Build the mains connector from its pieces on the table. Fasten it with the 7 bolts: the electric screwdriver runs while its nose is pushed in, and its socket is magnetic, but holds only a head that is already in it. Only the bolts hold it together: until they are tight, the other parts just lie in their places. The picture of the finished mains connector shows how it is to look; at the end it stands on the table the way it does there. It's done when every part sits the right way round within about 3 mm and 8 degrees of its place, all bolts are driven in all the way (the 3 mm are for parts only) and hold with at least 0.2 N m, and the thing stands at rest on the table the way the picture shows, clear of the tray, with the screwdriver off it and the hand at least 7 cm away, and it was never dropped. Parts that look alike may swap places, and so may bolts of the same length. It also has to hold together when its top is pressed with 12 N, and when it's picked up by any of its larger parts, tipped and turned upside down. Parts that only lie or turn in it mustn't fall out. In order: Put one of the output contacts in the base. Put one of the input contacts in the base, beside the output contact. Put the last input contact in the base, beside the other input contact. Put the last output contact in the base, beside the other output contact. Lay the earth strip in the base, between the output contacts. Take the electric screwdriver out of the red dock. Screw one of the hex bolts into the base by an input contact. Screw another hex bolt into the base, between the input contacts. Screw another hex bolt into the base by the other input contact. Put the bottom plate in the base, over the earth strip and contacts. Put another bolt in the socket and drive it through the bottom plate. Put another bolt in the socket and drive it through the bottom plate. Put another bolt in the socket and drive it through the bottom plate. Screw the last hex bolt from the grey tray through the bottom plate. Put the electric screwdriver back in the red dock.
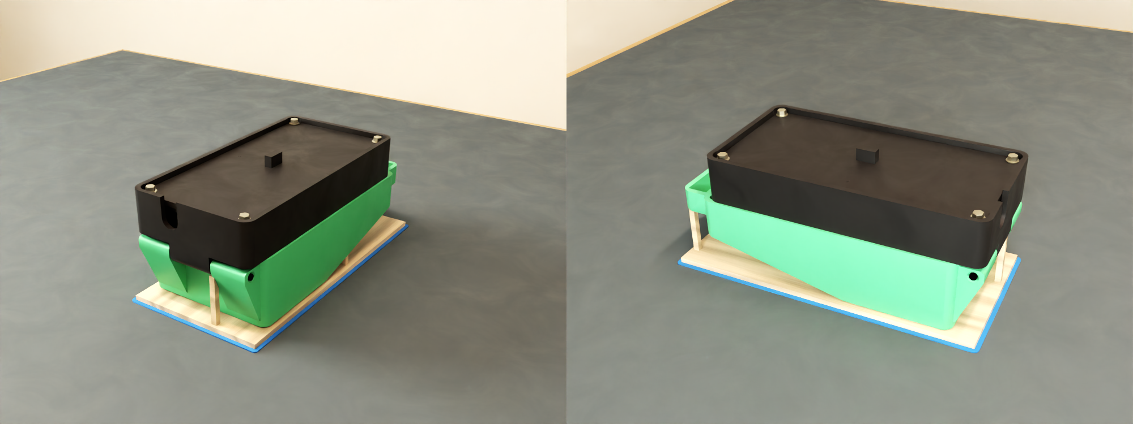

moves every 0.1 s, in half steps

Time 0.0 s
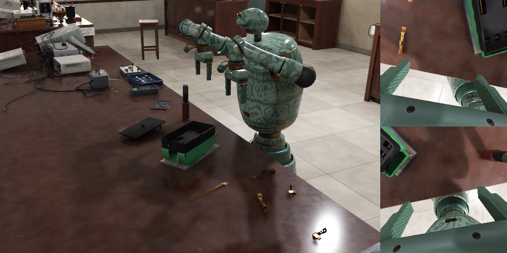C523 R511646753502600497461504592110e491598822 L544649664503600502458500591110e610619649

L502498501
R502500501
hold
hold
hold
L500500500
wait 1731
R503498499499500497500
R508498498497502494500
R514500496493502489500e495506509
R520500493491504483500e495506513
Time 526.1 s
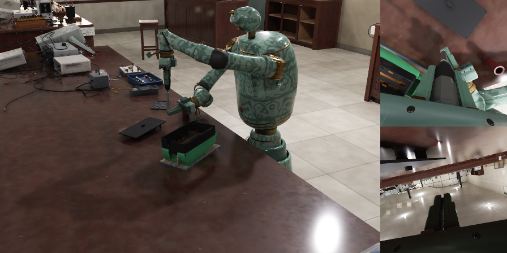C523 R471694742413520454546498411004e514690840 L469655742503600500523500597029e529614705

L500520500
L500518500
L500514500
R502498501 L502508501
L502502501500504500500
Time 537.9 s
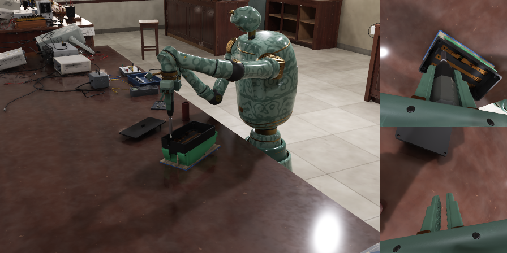C523 R457693801459587474410464523011e531699830 L476660665503600499525500597029e544622683

R483510566485566462500e475466456
R484510565487568463500 L502498501
R484514565490570462500
R484516565493570464500
R485518567498572467500
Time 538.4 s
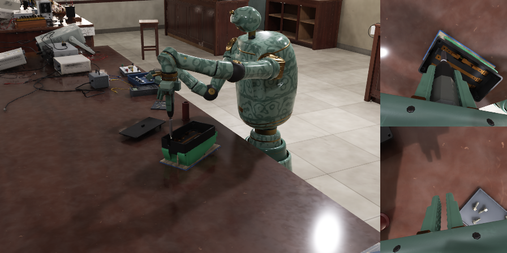C523 R451696817477596482431497573011e524687817 L476661665503600499525500597029e544622682

R486518565502572469500
R485520567504574472500
R484524565506572473500
R486528557507560479500
R489532544508546486500
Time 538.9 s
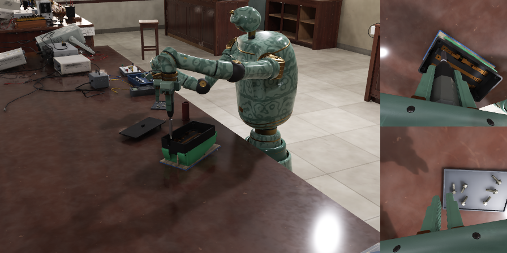C523 R445704837497600493496507600011e513679819 L476661665503600499525500597029e544622682

R493530528505528491500
R497524514502512497500
R500514504 L502496501
hold
hold
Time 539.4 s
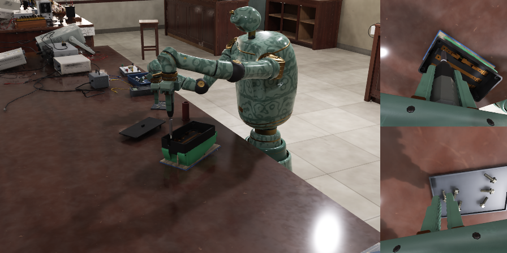C523 R444710841501600496509504599011e512680823 L476661665503600499525500597029e544622682

hold
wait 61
L502498501
L506506506495500504500
L509518512491500508500
L514524515490502510500
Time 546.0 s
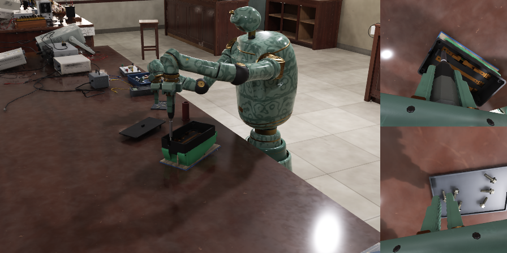C523 R444710841501600496509504600011e512681823 L477664666499600494525506597029e548624679

L514524515490500510500
L510518510494500506500
L504512505
L502504504
hold
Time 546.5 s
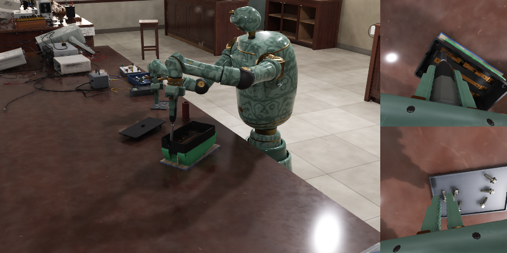C523 R444710841501600496509504600011e512681823 L478668668495599491525510596029e553628674

L498496496505500496500
L493496489510500490500
L488496484512500491500
L489498487509500492500
L497496494506500494500
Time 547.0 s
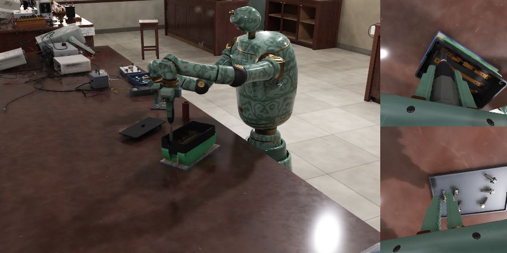C523 R444710841501600496509504600011e512681823 L476668665502600499526500597029e546627680

hold
L503496499
hold
hold
hold
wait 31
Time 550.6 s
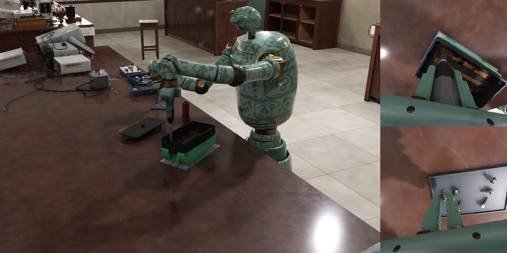C523 R444710841501600496509504600011e512681823 L476668665503600500526499597029e545626680

hold
hold
hold
hold
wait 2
L502498501
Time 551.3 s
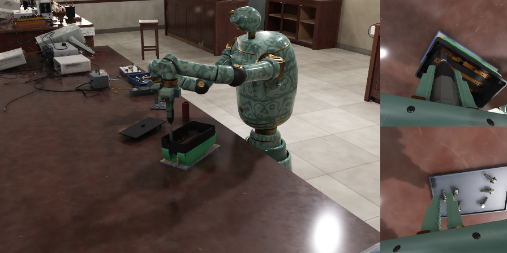C523 R444710841501600496509504600011e512681823 L476668665503600500526499597029e545626680

L502504501
L502510501
L502510501
L502510501
L502510501
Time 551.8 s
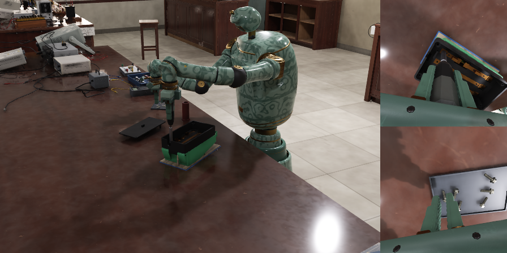C523 R444709841501600496509504600011e512681823 L476670665503600500526499597029e546628680

L502512501
L500512500
hold
hold
L503508499
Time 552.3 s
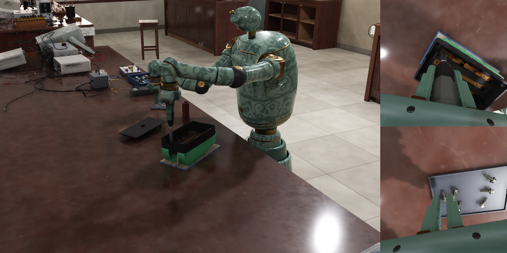C523 R444710841501600496509504600011e512681823 L476671665503600500526500597029e545628680

L503510499
hold
L500510500
hold
L502510501
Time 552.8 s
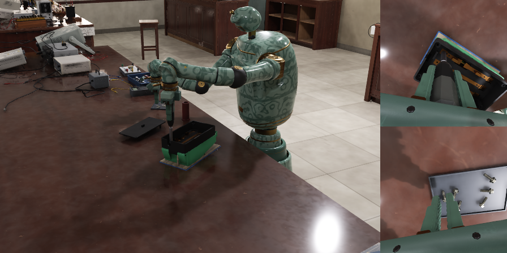C523 R444710841501600496509504599011e512681823 L476671665503600500526500597029e546628680

L503510499
L501512498
hold
hold
hold
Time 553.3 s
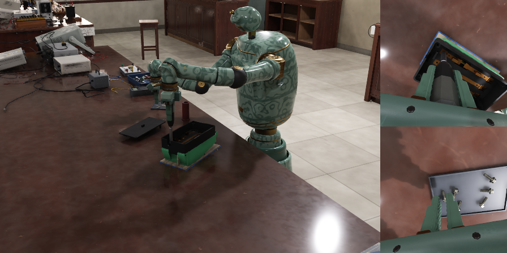C523 R444709841501600496509504599011e512681823 L476672665503600500526499597029e546629680

hold
hold
hold
hold
hold
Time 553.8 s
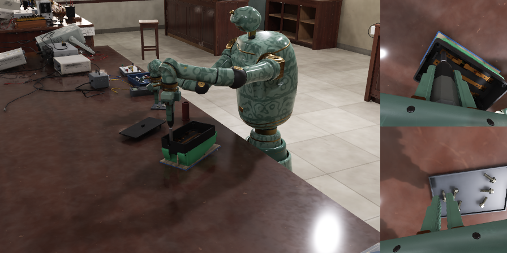C523 R444709841501600496509504599011e512681823 L476672665503600500526499597029e546629680

hold
Le496530502
R500502500e500506507 L502510501
R500506500
R502512501500498500500
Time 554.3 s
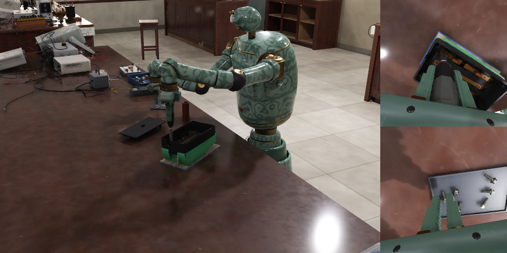C523 R444710841501600496509504600011e512681824 L476672665503600500526500597029e545632680

R502522501500496500500 L503510499
R500526500500496500500 L501512498
R500524500
R500518500
R500512500
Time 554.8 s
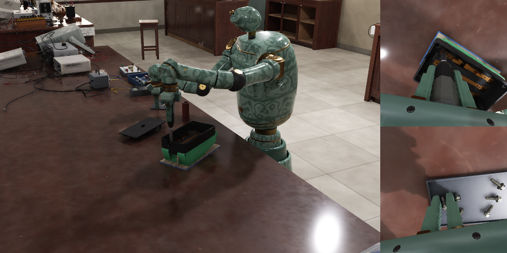C523 R444716841501600496507504600011e514685827 L476673665503600500526500597029e545632680

R500508500 L503512499
hold
hold
R499498497502500501489
L500512500
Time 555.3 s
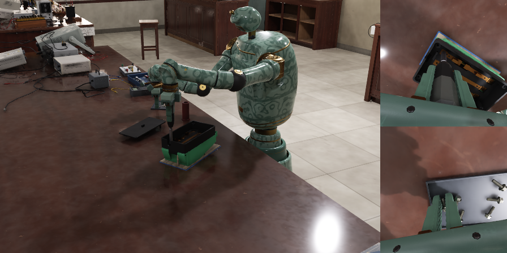C523 R444717841500600496507504600004e514686828 L476673665503600500525500597029e545632680

hold
R500500500
hold
hold
hold
hold
hold
hold
hold
hold
hold
hold
hold
hold
hold
hold
hold
hold
hold
hold
hold
hold
hold
hold
hold
hold
R500500500
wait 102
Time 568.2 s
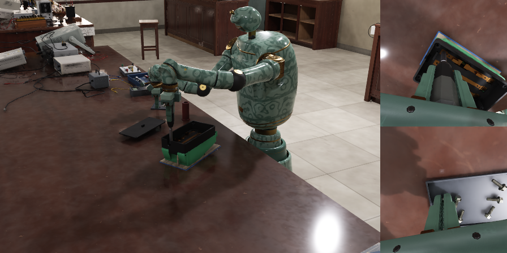C523 R444717841500600496507504600004e514686828 L476673665503600500526500597029e545632680

hold
hold
hold
hold
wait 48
Re500510521
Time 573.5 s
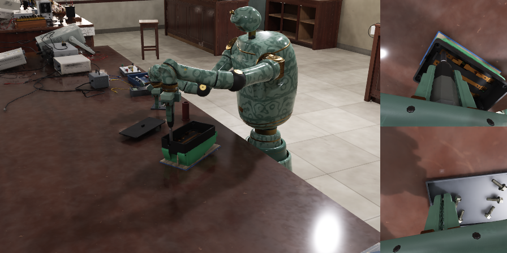C523 R444717841500600496507504600004e514686828 L476673665503600500526500597029e545632680

Re500518537
Re499518543
Re499514543
Re496512544
Re497510546
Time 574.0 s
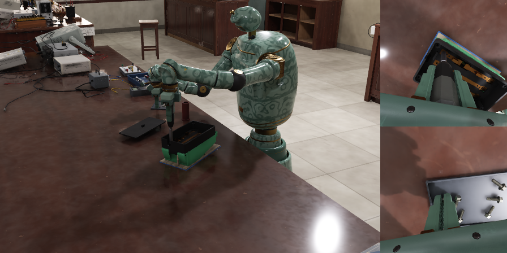C523 R444717841500600497507503600004e514690838 L476673665503600500526500597029e545632680

Re496508548
Re494506554
Re493504561
R498498499e489496567
Re487490575
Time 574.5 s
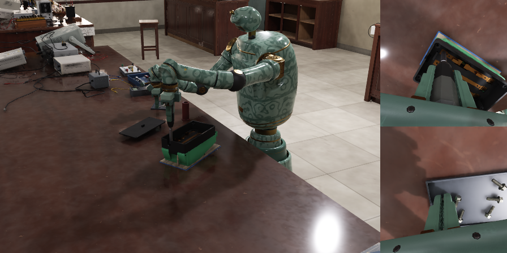C523 R444717841500600497507503600004e512691854 L476673665503600500526500597029e545632680

Re485482579
Re483474578
Re483466573
Re482462568
Re480456563
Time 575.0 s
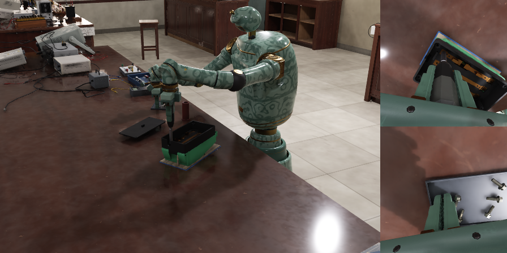C523 R445717841501600497507503600004e507683873 L476673665503600499526500597029e545632680

Re482452556
Re481448549
R499498497497498501500e482448543
R498496499e486452533 L503510499
R498486499 L503504499
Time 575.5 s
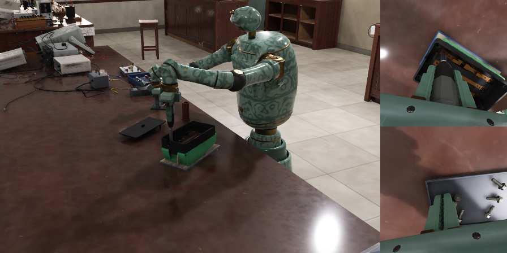C523 R445717841501600497506503600004e502670885 L476673665503600499526500597029e545632680

R500474491497500505500 L501492498
R504464472491500516500 L501474498
R508458454485500531500 L502456504
R516460431480502544500 L505432512499498502500
R523466412472504544500 L509434528502496504500
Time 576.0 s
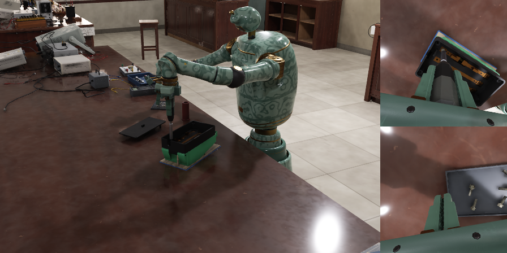C523 R446709834484598489505512599004e505671890 L476666666503600500525499597029e544627681

R529472401466508527500 L514452552506494506500
R535476398465514501500 L521472572509492505500
R543482396466518476500 L527482589510490506500
R546484400466518460500 L531488598512490507500
R548484401468518452500 L530490600515488506500
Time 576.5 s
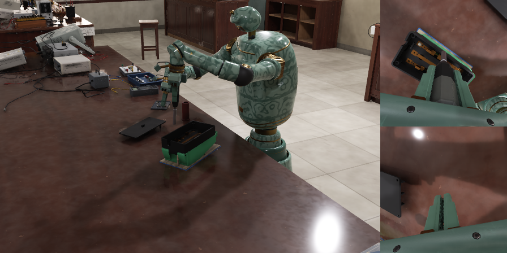C523 R457703805480590461521542588004e504676882 L482656686496600506518495598029e553625675

R549482399471520446500 L529492602515488506500
R548480401473520446500e483504433 L528492601515488506500
R547478402476518445500 L528492601515490506500
R547478402480516442500 L528492601515490506500
R547476402484514440500 L529492599513488505500
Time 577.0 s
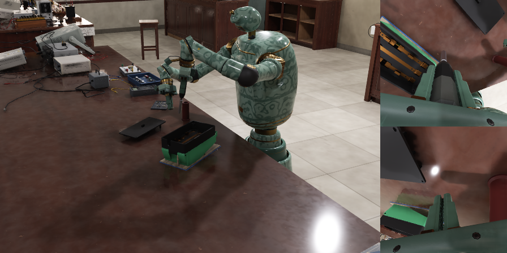C523 R470699778517580442558539571004e500675863 L489655713488598517508483598029e557625672

R546476404488514440500e495498421 L527492598513488505500
R546476404490512441500 L526496596513490505500
R543478412493510443500 L519502580512492507500
R538482425496508451500 L513508558509494505500
R529486445496506463500 L507510536
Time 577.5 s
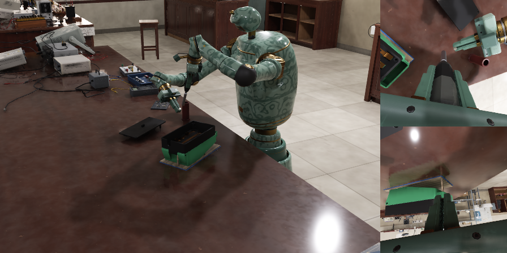C523 R481694756546559434577509563004e499673843 L494655734482595525500475597029e555625673

R517490466497504477500 L502508517504500500500
R508494486499502490500 L500504507
hold
R502500501
hold
hold
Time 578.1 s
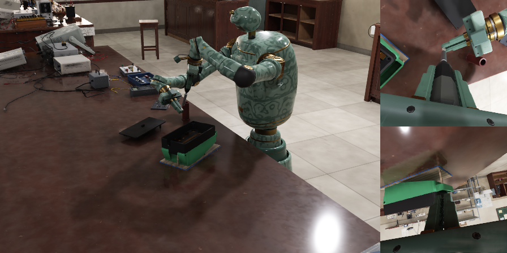C523 R484693749553551432579499561004e500673839 L494656737481594527500473596029e554626674

hold
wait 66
L499502502501492498500
L498510503505482496500
L497514505507478495500
L495516504507476495500
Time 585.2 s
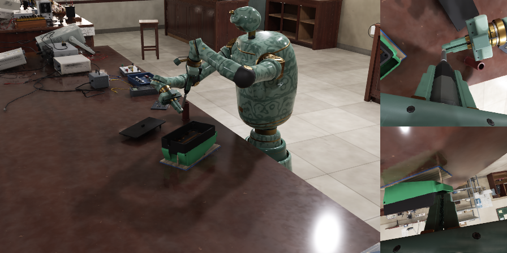C523 R484693749553551432579499561004e500673839 L493659738481594528489470595029e554627674

L495512504505482496500
L500508504
L501506503494518506500
L500502500487550515500
L500500500484570521500
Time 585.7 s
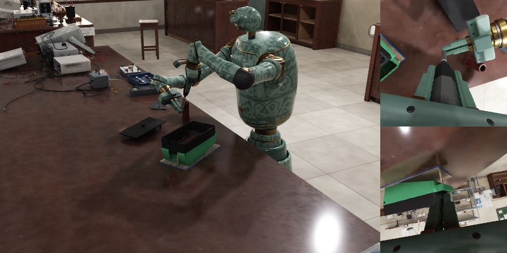C523 R484693749553551432579499561004e500673839 L492661739480594527499472596029e553629674

L502500501483578522500e494528503
L504498500491538511500
L503498502505470491500
R502496501 L502498504516430479500
L500498504518420476500
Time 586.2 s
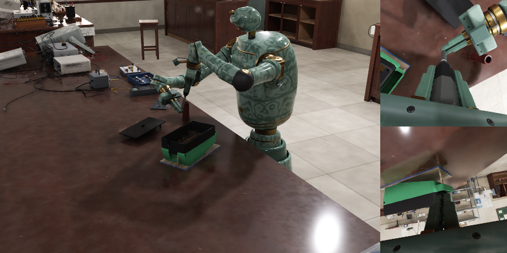C523 R484693749553551432579499561004e500673839 L492662739480594527514476596029e553630674

L499498502509462489500
L500498500495528509500
L501498498486568520500
L501498498483576522500
L502498501486554517500
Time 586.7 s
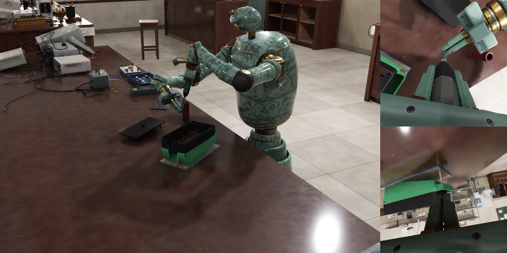C523 R484692749553551432579499561004e500673839 L492662739481594527520477595029e553631674

L502498501493522508500
hold
hold
hold
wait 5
R502500501500500500514
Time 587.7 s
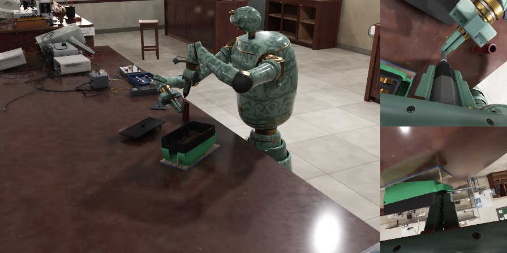C523 R484693749553551432579499561004e500673839 L492662739481594526537482591029e552632675

R502500501500500500512
hold
hold
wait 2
R500498500 L502496501500502500500
R498496503 L503492499
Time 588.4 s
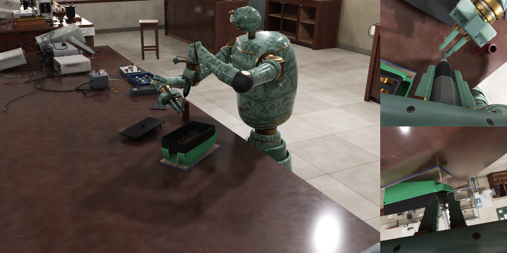C523 R484693749553551432579499561016e500673839 L492662739480595526537483591029e552632675

R494492510499498502500 L503486495
R486486524500498504500 L504474484
R477484544499494511500 L504464465497500498500
R471490566495484525500 L499458442493500496500
R469500586493474540500 L494458423491502495500
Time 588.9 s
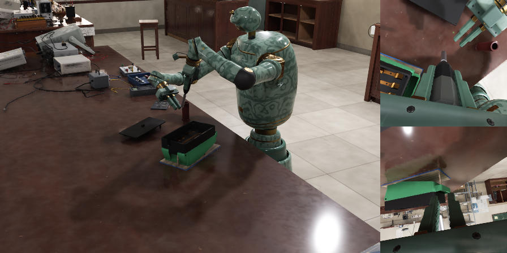C523 R479690759551555434575508565016e497671845 L492655731482595524538484591029e555628673

R472510597493464549500e494500554 L489466406491502492500
R473518604493458553500 L488474396489502491500
R474520605493456553500 L486482395488502493500
R473518607495452553500 L486486395488504493500
R471518610496448551500 L486490391486504492500
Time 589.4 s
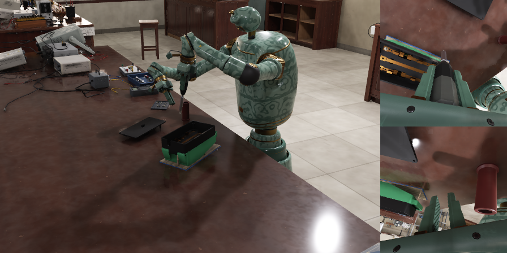C523 R470694785542574447535541584016e497671862 L489649704490598516539489591029e558623672

R470520609497446549495e509502553 L485494390486502492500e490496506
R471520608501446547500 L487500394487502490500
R471518610503442543500 L488504392487502490500
R470516609504440541500e514500545 L489508395488502493500
R471518608508440539500 L489516402488502493500
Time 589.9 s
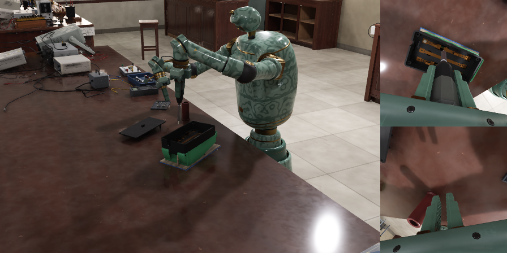C523 R461697813530589465470544585011e500672876 L486650675499600506541495591029e554621674

R471520608510440538500e513490554 L490528416490502494500
R469518607511438534500e513484558 L494538439491502495500
R471516608513438530500e515484555 L498538464
R471516608516438528500 L500534484
R475516601517440523500 L500520496
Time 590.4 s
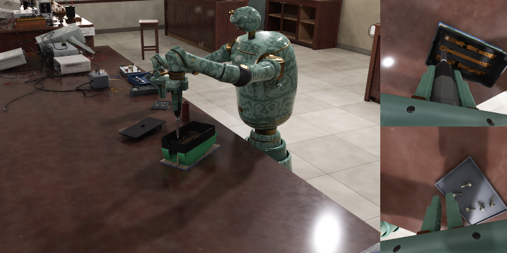C523 R453702841514598487418519555011e504669890 L484659660503600500542499591029e550626676

R476522590516446521500e525506533 L501508498498500499500
R482528568513460517500
R489530540508476509500
R496524516
R500516504502498501500
